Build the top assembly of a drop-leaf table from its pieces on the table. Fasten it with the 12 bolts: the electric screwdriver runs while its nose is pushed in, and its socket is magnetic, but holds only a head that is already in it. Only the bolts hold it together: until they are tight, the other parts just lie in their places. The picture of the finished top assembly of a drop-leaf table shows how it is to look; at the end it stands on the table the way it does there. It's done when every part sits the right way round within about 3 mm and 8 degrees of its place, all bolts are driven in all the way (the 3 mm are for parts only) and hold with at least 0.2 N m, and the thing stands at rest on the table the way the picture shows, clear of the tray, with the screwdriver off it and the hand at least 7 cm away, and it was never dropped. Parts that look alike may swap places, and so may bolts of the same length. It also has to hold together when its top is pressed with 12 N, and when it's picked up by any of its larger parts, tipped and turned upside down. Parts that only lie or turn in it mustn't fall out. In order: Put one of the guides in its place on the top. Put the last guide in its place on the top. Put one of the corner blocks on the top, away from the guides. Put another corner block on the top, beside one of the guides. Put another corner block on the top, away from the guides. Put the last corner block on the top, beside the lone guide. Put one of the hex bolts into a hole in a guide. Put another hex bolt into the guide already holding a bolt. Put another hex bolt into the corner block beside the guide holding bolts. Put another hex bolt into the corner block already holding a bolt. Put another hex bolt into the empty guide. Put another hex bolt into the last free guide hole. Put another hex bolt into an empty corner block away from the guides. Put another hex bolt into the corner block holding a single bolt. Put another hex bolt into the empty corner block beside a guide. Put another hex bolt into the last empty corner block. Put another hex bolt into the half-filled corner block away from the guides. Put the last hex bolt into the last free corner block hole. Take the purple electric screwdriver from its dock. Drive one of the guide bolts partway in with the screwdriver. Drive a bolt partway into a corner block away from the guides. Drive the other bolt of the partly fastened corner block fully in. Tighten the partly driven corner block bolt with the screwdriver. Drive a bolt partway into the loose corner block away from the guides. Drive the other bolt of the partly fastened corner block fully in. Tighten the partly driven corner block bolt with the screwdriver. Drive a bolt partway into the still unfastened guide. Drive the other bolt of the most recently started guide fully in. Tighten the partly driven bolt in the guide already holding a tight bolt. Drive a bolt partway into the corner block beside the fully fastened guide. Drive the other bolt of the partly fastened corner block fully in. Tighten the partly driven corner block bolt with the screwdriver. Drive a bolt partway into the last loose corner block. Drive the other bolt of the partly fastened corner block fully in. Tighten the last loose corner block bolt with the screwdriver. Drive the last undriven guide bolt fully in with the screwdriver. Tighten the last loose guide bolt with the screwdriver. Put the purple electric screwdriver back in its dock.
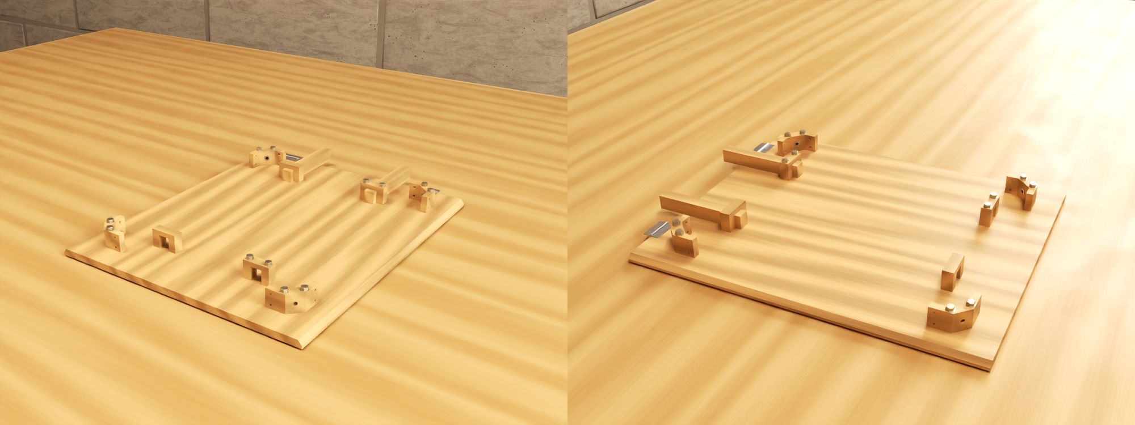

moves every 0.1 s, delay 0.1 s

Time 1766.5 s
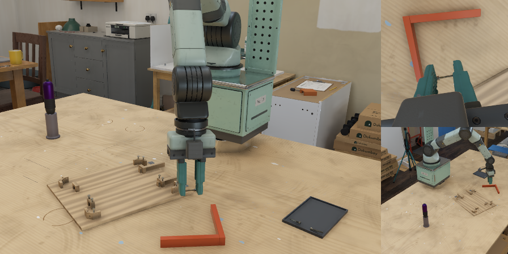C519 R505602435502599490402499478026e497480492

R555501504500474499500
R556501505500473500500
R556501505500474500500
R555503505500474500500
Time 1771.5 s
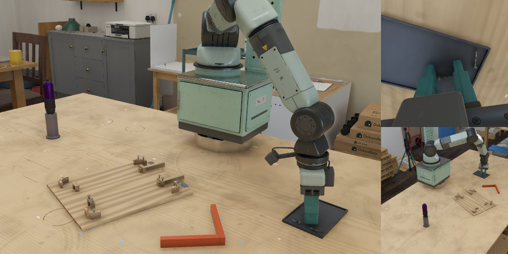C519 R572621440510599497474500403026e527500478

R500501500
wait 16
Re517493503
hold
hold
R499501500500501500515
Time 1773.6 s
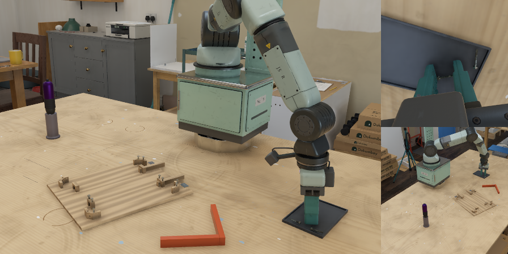C519 R572621440510599497474500403026e532498479

R500500500500500500506
R500499500500500500500
hold
hold
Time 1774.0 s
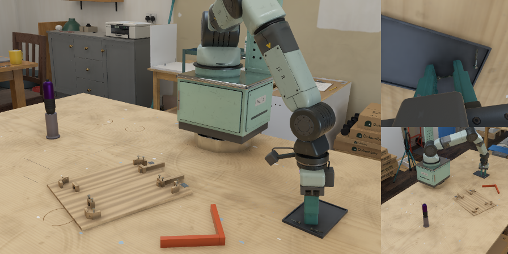C519 R572621440510599497474500404026e532498479

hold
hold
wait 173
R500498500
R500489500
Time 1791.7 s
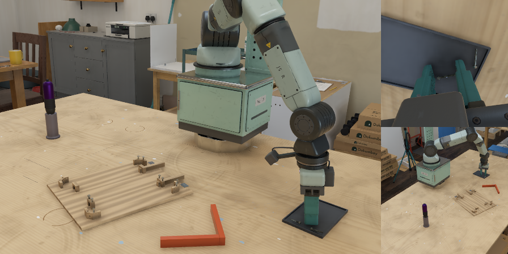C519 R572620440510599497474500404032e532498479

R500483500500501500480
R500486499499505499500
R499493499499510497500
R499497499499513496500
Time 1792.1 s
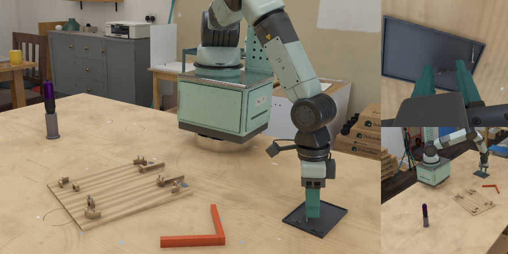C519 R572615440511599496471499404032e531494480

R499498498498516496500
R500498498498518495500
R499498499498519495500
R498497498497521495500
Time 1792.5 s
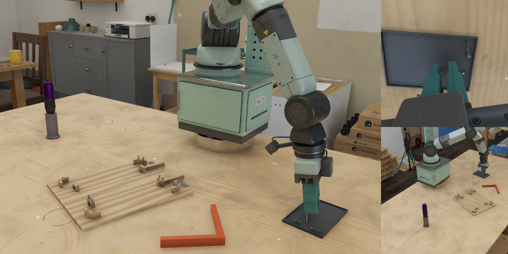C519 R571614439515598491451500413012e531491482

R499497499495523495500
R499497500495526495500
R499497500494528495500
R499498501493529496500
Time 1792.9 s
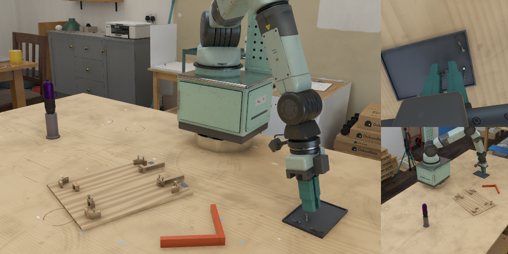C519 R571613439518596480425500433012e538486485

R499498501493529496500
R499498502493528497500
R497498501492527498500
R499499501492525499500
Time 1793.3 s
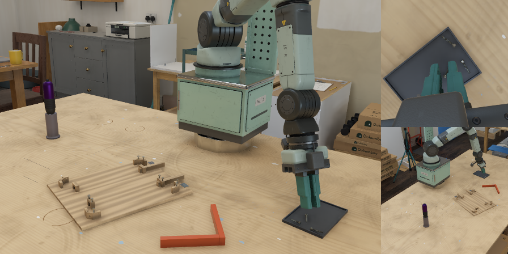C519 R570612439512593465405500469012e554483491

R499499501493524500500
R499500502494522500500
R499500502494519500500
R499501502495518501500
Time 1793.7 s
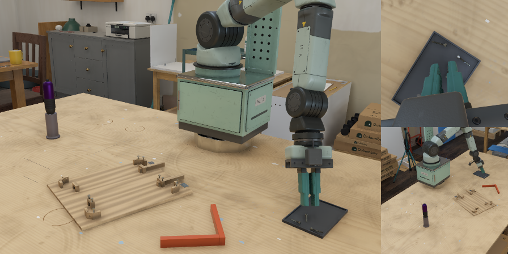C519 R570612440499589454400500503012e573485499

R500501502496516501500
R500502502497513501500
R499501501497509501500
hold
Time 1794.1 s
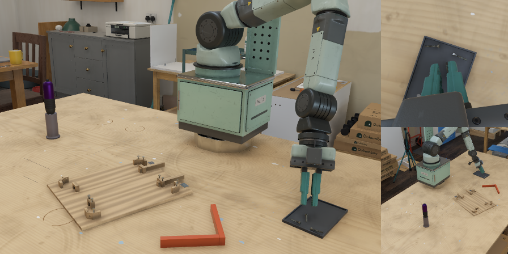C519 R569612440487586450403500526012e586490507

hold
hold
hold
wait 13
R500501500499500501500
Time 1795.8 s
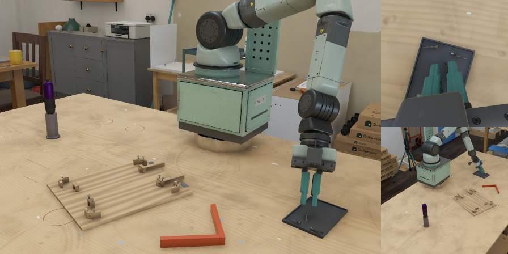C519 R569612441485585449404500529012e588491509

R500503501496500502500
R500506502492500502500
R499510502488499503500
R500512501488498504500
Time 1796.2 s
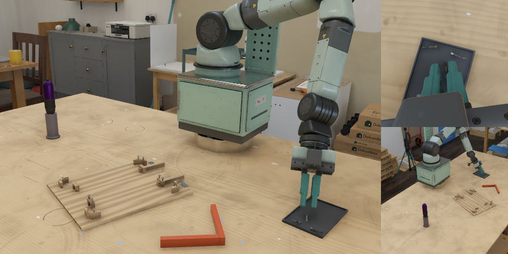C519 R569614441483580443404500529012e592494511

R500510500
R500507500497500501500
hold
R501502500
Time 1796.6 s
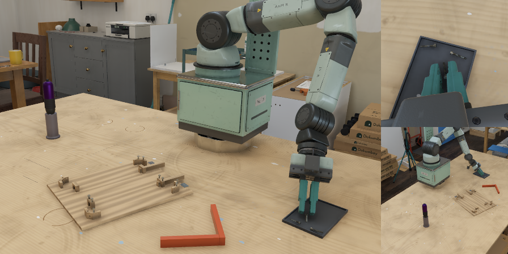C519 R569618441481574436404499528012e598503515

hold
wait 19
R500501500
hold
R500502500
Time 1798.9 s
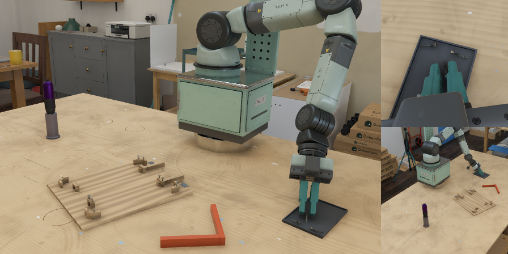C519 R569618441481574436404499528012e599504515

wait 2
R500501500
hold
R500502500
hold
R500501500
